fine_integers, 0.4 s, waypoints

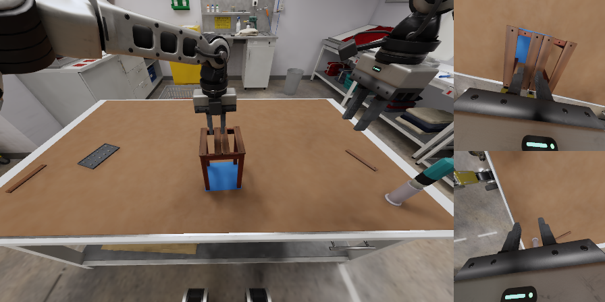R 422 -295 334, 0 0 -100, 100 1 0, 36. L 512 31 241, 0 0 -100, 7 -100 1, 25. Base. Head 0 44. Camera 123 0 524, 72 0 -70, 0 -100 0
42243,-29524,33376,22071,22346,16,3599,51172,3071,24106,31345,1176,71,2495,0,0,0,-11,7698

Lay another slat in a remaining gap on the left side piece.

42091,-29728,33415,22065,22340,29,3599,51102,2821,24174,31345,1175,90,2495,-956,1,-61,-14,7689
